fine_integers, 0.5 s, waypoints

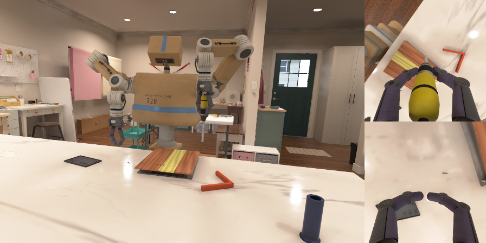R 387 -131 81, 0 0 -100, 50 87 0, 6, tips 0 -12 130, 0 11 130. L 329 281 263, -5 2 -100, 71 71 -2, 25, tips 0 21 145, 0 -20 146. Base. Camera 1324 423 378, -96 -23 -16, -24 97 4
38656,-13066,8133,-8154,-30322,39,575,0,-1153,13045,0,1082,13029,32918,28091,26253,-11831,-28574,-3,2466,0,2142,14539,0,-1984,14616,0,0,0

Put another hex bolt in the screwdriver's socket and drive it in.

38644,-13127,8171,-8261,-30257,-111,498,0,-1152,13046,0,1085,13024,32918,28061,26341,-11965,-28507,22,970,0,-134,13545,0,1343,12882,288,6534,-18
